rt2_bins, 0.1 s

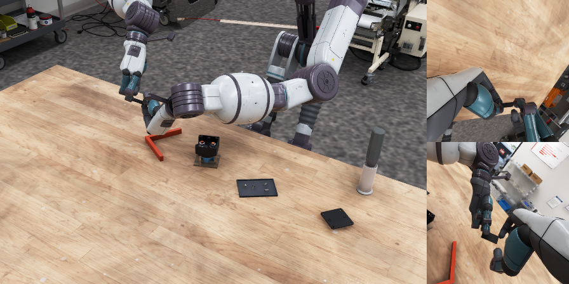R 763 -219 959, 19 -7 -98, 90 42 15, 16, tips 24 33 133, 25 84 135, 9 54 93. L 761 -162 947, -54 -84 -6, -19 6 98, 0, tips 21 -46 153, 25 -63 154, 9 -56 79. Base. Camera 1772 676 1699, -71 -42 -56, -52 85 3

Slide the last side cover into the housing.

0 129 126 128 129 130 125 220 128 128 128 128 128 128 128 128 128 127 134 127 127 116 120 255 128 128 128 128 128 128 128 128 128 128 128 128
